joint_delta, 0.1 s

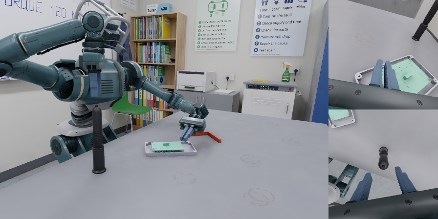R joints 140 72 -106 116 -62 111 12, 329 -328 279, 0 0 -100, 58 -81 -1, 52. L joints 56 27 -63 79 -63 53 -66, 519 -28 67, -1 -92 -39, -100 1 1, 6. Torso joints 274. Base. Camera 856 -839 379, -46 86 -22, 88 48 2

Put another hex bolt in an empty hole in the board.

R500500500500500500500500 L487486496483495492482497 B500500500
